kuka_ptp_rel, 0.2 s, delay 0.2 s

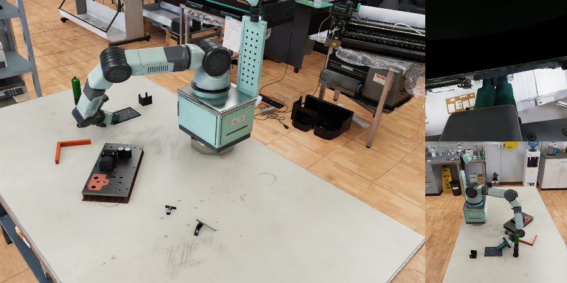R joints 19 84 -28 80 -22 62 -37, 224 -420 21, -83 -33 -45, 38 -93 0, 6. Camera 1001 1020 933, -59 -60 -54, -74 68 5

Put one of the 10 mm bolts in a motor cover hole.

PTP_REL {A1 -0.45, A2 -1.68, A3 -0.29, A4 1.60, A5 -0.40, A6 -0.17, A7 -0.36}
GRIP(0.1)
